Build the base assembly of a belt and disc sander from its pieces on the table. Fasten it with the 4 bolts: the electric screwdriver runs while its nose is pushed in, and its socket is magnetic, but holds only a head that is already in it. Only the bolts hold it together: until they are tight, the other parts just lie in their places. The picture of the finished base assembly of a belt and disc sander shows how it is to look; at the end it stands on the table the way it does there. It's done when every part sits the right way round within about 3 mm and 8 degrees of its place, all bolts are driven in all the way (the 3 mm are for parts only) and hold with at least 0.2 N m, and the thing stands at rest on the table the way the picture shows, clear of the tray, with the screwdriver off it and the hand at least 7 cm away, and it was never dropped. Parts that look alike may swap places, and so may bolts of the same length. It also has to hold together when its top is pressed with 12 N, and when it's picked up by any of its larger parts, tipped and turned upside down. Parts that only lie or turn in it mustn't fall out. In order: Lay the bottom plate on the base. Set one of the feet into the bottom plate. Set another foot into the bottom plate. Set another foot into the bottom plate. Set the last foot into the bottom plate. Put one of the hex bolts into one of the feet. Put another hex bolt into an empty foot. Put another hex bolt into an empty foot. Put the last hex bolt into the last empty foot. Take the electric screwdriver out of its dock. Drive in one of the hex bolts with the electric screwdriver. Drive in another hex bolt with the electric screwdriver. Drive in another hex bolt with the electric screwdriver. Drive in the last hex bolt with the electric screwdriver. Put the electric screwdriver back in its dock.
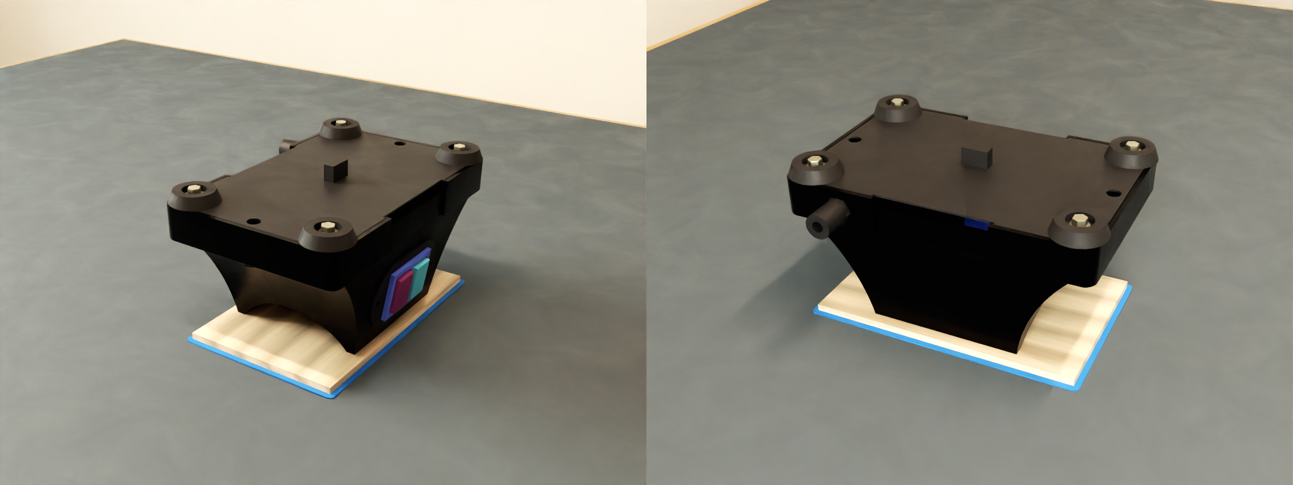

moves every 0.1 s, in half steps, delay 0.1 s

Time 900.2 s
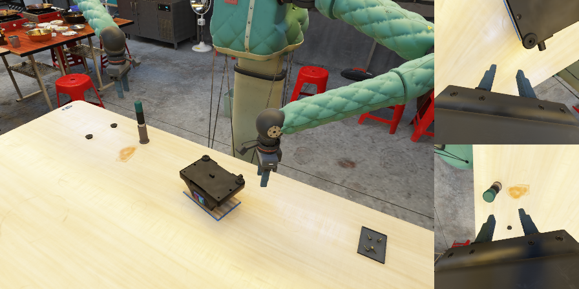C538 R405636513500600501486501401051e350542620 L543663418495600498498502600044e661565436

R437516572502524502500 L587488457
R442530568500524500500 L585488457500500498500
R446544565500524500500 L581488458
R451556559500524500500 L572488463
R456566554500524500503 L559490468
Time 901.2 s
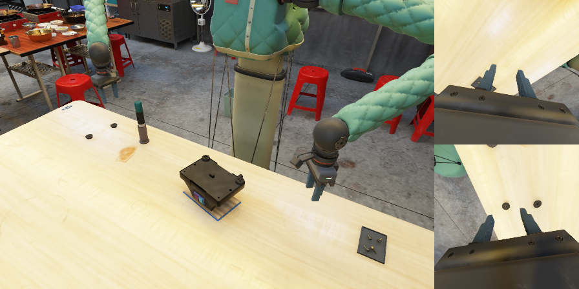C538 R378663544500600502444502417056e357547653 L575659400496600498498502600044e681556450

R481586529498520500500e491518473
R485574522498518500500 Le493502491
R486560518500516502500
R491538511500510502500
R497524506
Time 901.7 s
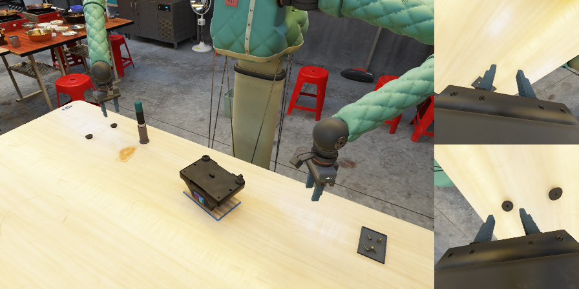C538 R373685551500600502430501429053e355551649 L575659400496600498498502600044e681555450

R499508504
hold
hold
hold
hold
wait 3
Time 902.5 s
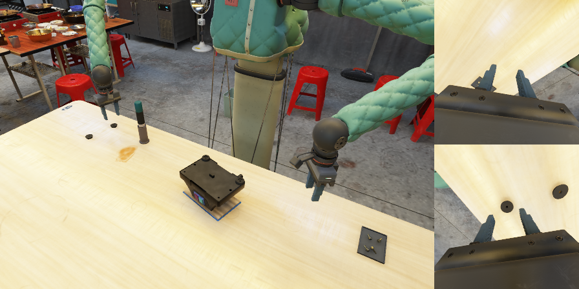C538 R373689552500600502429501430053e355552648 L575659400496600498498502600044e681555450

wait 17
R500502502500502500503
R500510502
R500524502500500500494
R500538502
R500542500500500500490
R500536500
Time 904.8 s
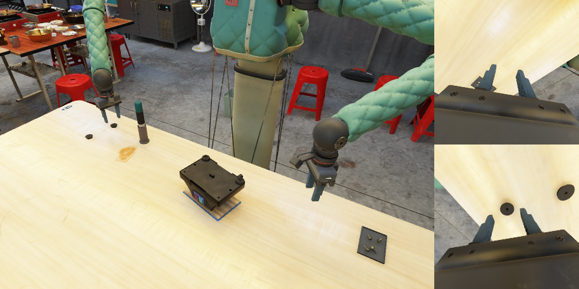C538 R372694552500600502428501430052e354554645 L575659400496600498498502600044e681555450

R498526502
R502512502
R502504502
R502502502
hold
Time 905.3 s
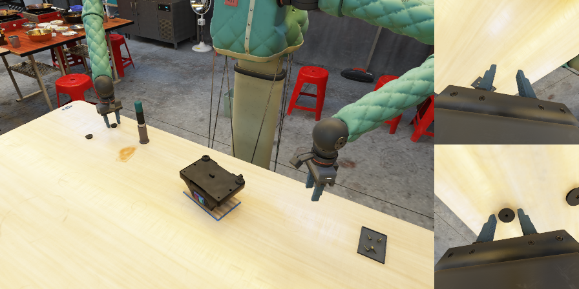C538 R372701552500600502428502430046e354557641 L575659400496600498498502600044e681555450

hold
R500498502500500500481
hold
hold
hold
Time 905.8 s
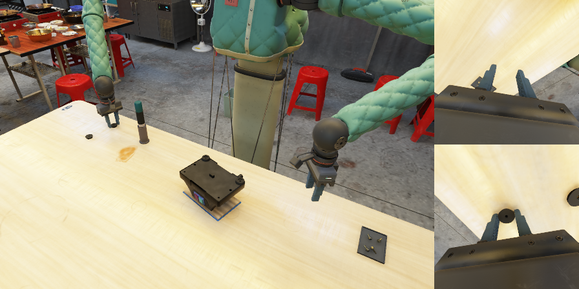C538 R372701552500600502428502430033e354557640 L575659400496600498498502600044e681555450

hold
R500496502498500500493
R500496500498500500504
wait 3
R502498502
hold
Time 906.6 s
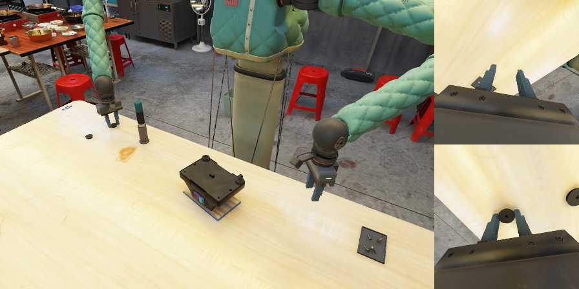C538 R372701552500600501428501430033e354557641 L575659400496600498498502600044e681555450

hold
hold
R500498502
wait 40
L498496502500500502500
R500494502 L489492505503496506500
R502490502 L473488509505492509504
R502484502 L454484516510488517500
R502480500 L436480522515482524500
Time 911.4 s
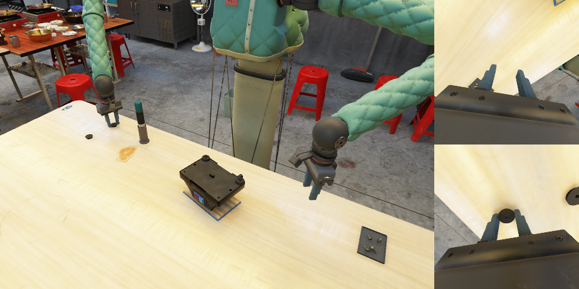C538 R372700552500600501428501430033e354557642 L572658401492600500495500600044e680556450

R504472498 L419474528522478530500
R505464495500500498500 L409472530526476531500
R509454489497500492500 L409470528528476531500
R518444480495498489500 L406466526528476533500e469516476
R528434468492496485500e501482506 L408466526530476531500
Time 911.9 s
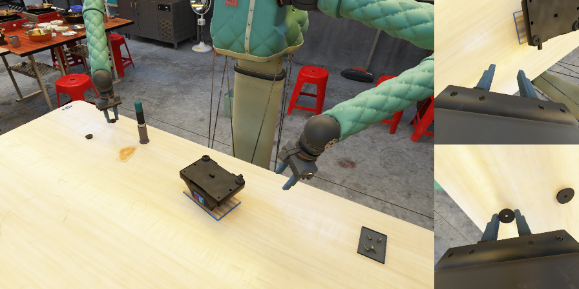C538 R373692550503600500428502430033e355554646 L550652408466593516478476594048e676559446

R533426460490496481500 L408464526532478530504e465526478
R538420453487496479500e498482502 L410464525534480530500
R542418452485496478500 L413468529536480528500
R542410450485496478500 L409460528536480528500
R543418454487496477500 L411466527538482528500
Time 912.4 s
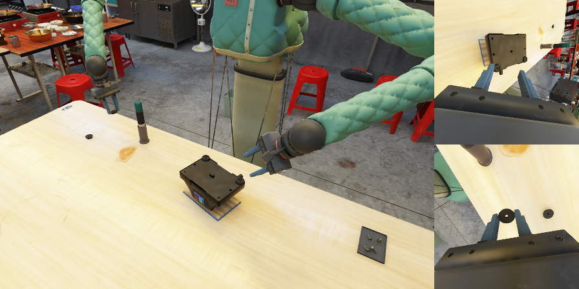C538 R383672538520598490432506427033e356549651 L524642414438572532471442576052e669565442

R544420450485496478500 L413466527538486528500
R546422446485496478500 L410464525539486525500e447552480
R549426441485496476500 L410464525541488525500
R551432437483496476500 L412464523541490525504
R551440437483496478500e487498457 L414464525539492523500
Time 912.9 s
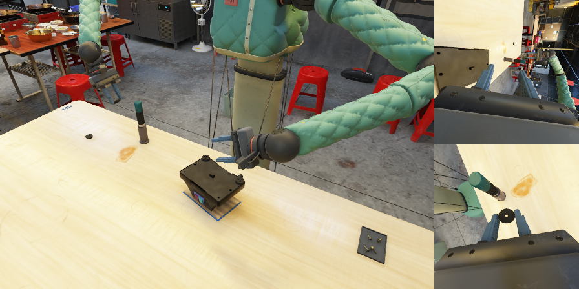C538 R395651523540589479436511424033e355548650 L499632421419540543480413544052e657577437

R554444435483496476500 L416464525539494523500e435572492
R558448432483496476500 L428468523537496522500
R562454430481496476500 L442470519531496518500
R560464428481496478500 L464480515520498512500
R559466424481498478500 L481486508513498506500
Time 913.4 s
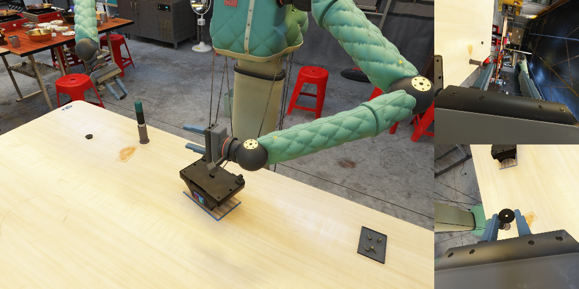C538 R410637504560573467442511419033e352548638 L478624426412508547497401510056e643595437

R563472424483498478500 L493492505506498503503
R567474423483498476500
R564478419481498478500e497542416 L504498500
R562482420481498480500 L504498500500500500495
R561486422483498480500
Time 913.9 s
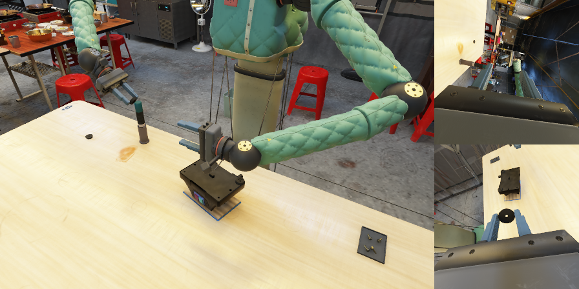C538 R427630482574553459447509416033e350556620 L475622427412502547500400504059e641597437

R561492424483500478500
R563492424483500480500e516576421 L502496502498500500505
R563492426483500480500
R563488426481500480500e527584422
R561488428481500480500
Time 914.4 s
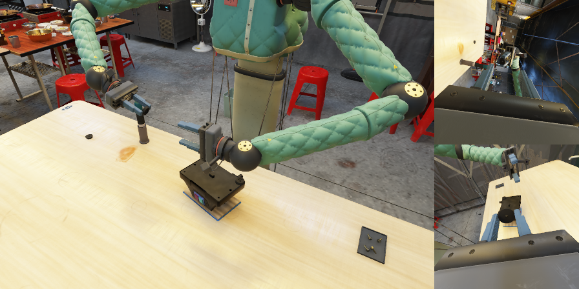C538 R444627460583531454450507414033e354574600 L475622427412503547500400505054e641597437

R563490424483500480500
R557492426483500480500
R550494435486502482500
R542494446488502485500e545566444
R530494464491502491500
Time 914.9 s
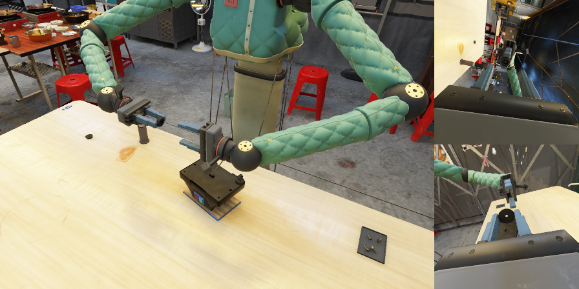C538 R460625439587508451451502413033e364597583 L475622427412503547500400505054e641598437

R520496481493500495500
R507498495
hold
hold
hold
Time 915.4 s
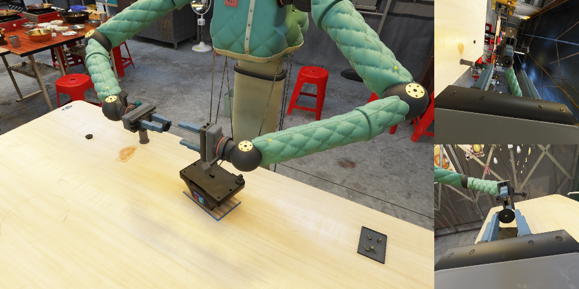C538 R465624433587501451451500413033e369603578 L475622427412503547500400505054e641597437

R500498502
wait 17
L500498504500500500503
L495498507
L485496512500498500494
L472496520
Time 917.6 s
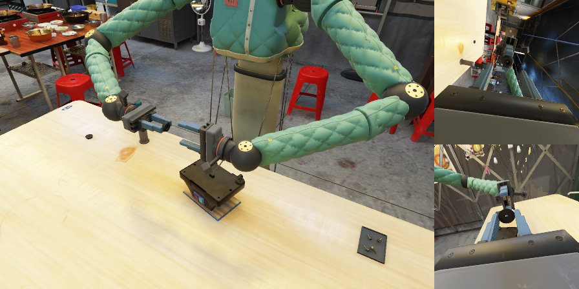C538 R465624433587501451451500413033e369603578 L475622427412503547500400505057e641598437

L459496527500496502489
L455494530500494502500
L463496527
L476496519
L485496512
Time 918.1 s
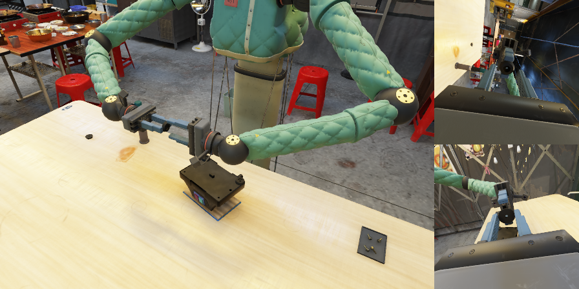C538 R465624433587501451451500413033e369603578 L465622433410502544500400504046e635602437

L495496507
L499498504
L498498502
L500496502500500500481
L500496502
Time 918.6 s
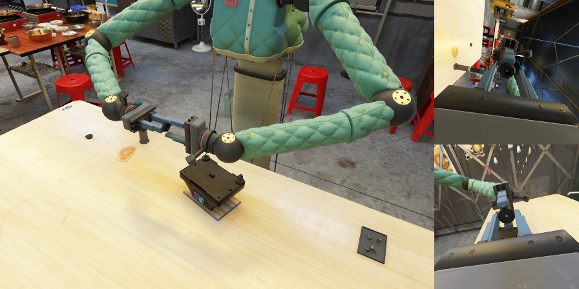C538 R465624433587501451451500413033e369603578 L463622435410502544500400504046e633602436

hold
hold
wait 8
R500496504500500500514
R500496504500500500512
hold
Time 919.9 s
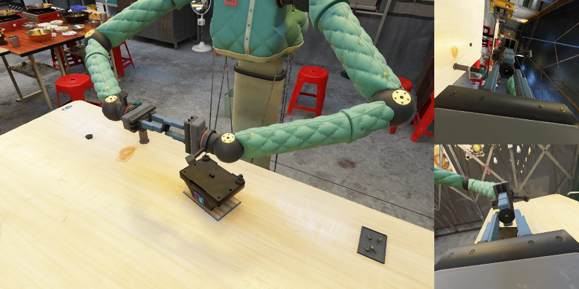C538 R464624433587501451451500413034e369603578 L463622435410501544501400504032e633602436

hold
R500498502
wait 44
R499496504 L504496501
R495498507 L508496499
R491498509 L512496497
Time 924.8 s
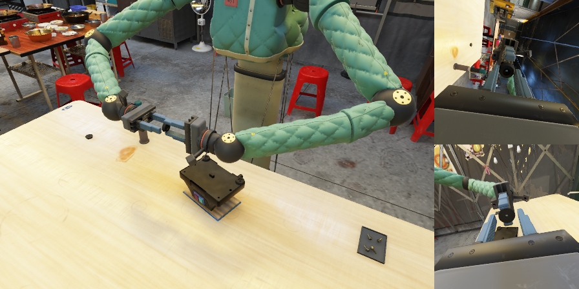C538 R464624433587501451451500413045e369603578 L463622434410502544500400504032e634602436

R487498510 L515498494
R481498512 L519502494494500497500
R478500517500500502500 L521510493487500492500
R475504523505500507500 L520520498476502487500
R473510530510500515500 L515532504465504480500
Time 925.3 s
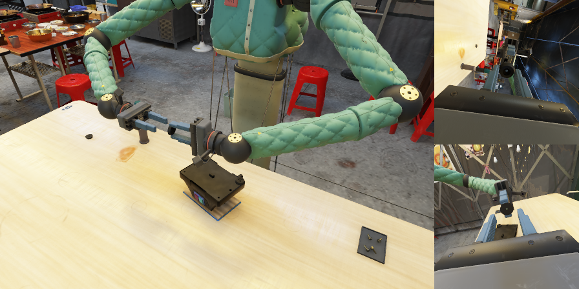C538 R460625436587503451451500413045e367602582 L468624432410508543496401511032e637599436

R469520538515500524500 L507540509455506475500e483422460
R468530546520500534500 L508544513450508472500
R465536555525500541500e460394501 L508546513448512470500e467426460
R467542561528500545500e470408502 L510546513450514468500
R466546563530500549500e478418499 L509546511452518468500e444422459
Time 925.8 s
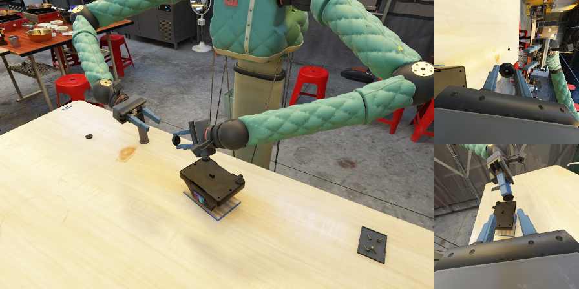C538 R450634448581536454450502414045e357580586 L470637435420547538477418553032e636579427

R464544563531500551500e485428494 L511544509451520466500
R462546563531500551500 L511548509451524464500
R462542565531500551500 L511542509453526464500
R462542567533500552500 L513544510457528461500
R462542567533500552500 L515544508459530461500
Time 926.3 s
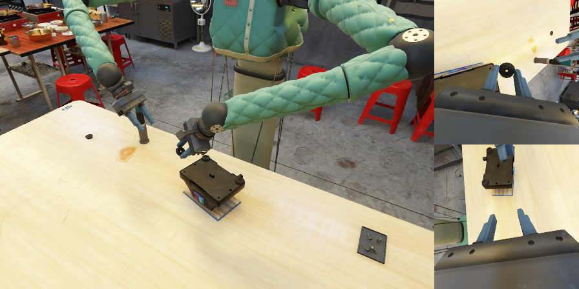C538 R439647466554579470448502414045e352557587 L473650438447582523473458587032e619556418

R460542567531500553500 L517544508461532459500
R462540565531500553500 L517542508465532458500
R465532559528502547500 L515534508471530461500
R470526550525502539500 L513528508477526465500
R480516537520500530500 L509520509485520474500
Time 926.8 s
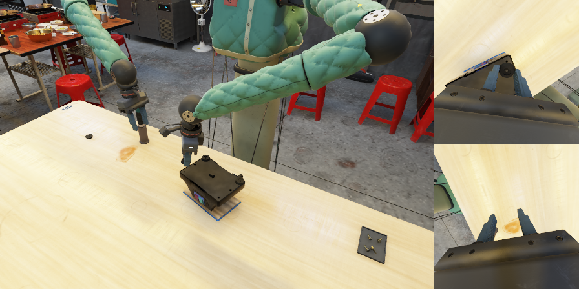C538 R427658483512599493446501416045e353544578 L477662439485599503492496600032e594546413

R489510524513498521500 L507510507492514483500
R498504512 L507504505
R503498506502500504500 L504500503500502498500
L502498504
hold
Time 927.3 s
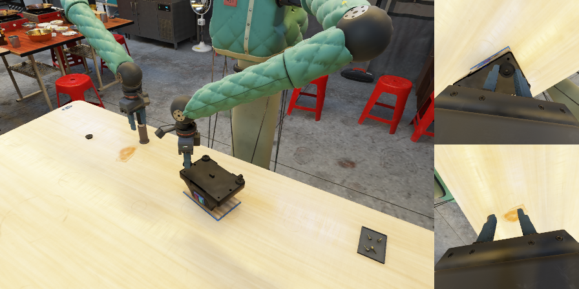C538 R424660488500600501446501416045e354543573 L478665440496600498501502600032e584544413

hold
hold
hold
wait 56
L500504500
L496512500
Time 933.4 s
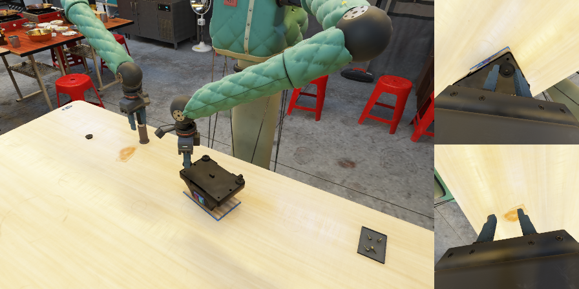C538 R424660488500600501446501416045e354543573 L477665440496600498501502600032e583544413

L492522501e472518501
Re504500485 L490530499
L492528501
L496520500500500500500
L500514502
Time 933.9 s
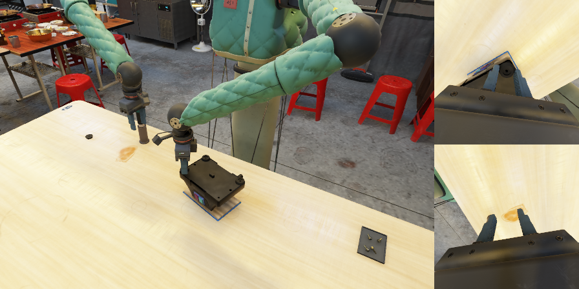C538 R424660488500600501446501416045e354542573 L475672440496600498501502600032e579548414

L502506502
L502502502
hold
hold
hold
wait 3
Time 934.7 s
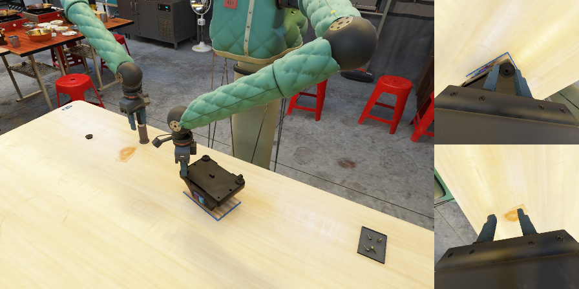C538 R424660488500600501446501416045e354542573 L475674440496600498501502600032e578549414

hold
L502498502500500500515
L502498502500500500512
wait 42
R497500504500502500500 L504494501
R487502510500504500504 L504492501
R470510520500508500500 L502486502
